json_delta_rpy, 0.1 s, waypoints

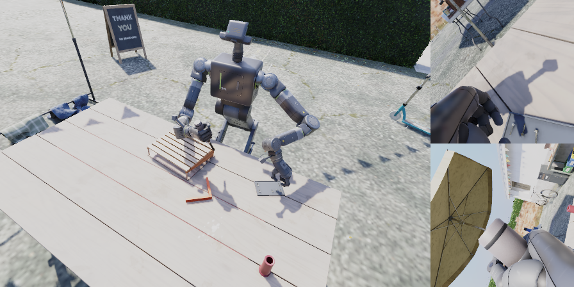R 485 79 317, -47 74 48, 85 53 2, 0, tips 37 65 102, 20 35 72, 5 33 72, -9 29 68, -21 28 67. L 446 453 51, -1 0 -100, -31 -95 0, 9, tips 18 -30 107, 18 -64 108, 6 -44 74, -10 -41 66, -22 -39 60. Base. Camera 1292 431 948, -70 -29 -65, -42 90 5

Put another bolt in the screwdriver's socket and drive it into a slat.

{"right": {"position": {"x": 8.2, "y": 6.1, "z": 10.0}, "rotation": {"roll": 4.4, "pitch": -3.8, "yaw": -7.0}, "thumb": {"thumb_x": -2.9, "thumb_y": 6.2, "thumb_z": -3.3}, "index": {"index_x": 2.2, "index_y": 10.0, "index_z": -18.0}, "middle": {"middle_x": 0.0, "middle_y": 8.2, "middle_z": -16.8}, "ring": {"ring_x": -1.2, "ring_y": 13.8, "ring_z": -17.0}, "little": {"little_x": 0.1, "little_y": 11.0, "little_z": -20.9}}, "left": {"position": {"x": -0.2, "y": 0.4, "z": -0.1}, "thumb": {"thumb_x": 0.1, "thumb_y": 0.2, "thumb_z": 0.0}, "middle": {"middle_x": -0.1, "middle_y": -0.2, "middle_z": -0.5}, "ring": {"ring_x": 0.0, "ring_y": 0.5, "ring_z": -0.3}, "little": {"little_x": 0.1, "little_y": 0.0, "little_z": 0.1}}, "base": {"forward": -0.3, "left": -0.7, "turn_left": -0.1}}
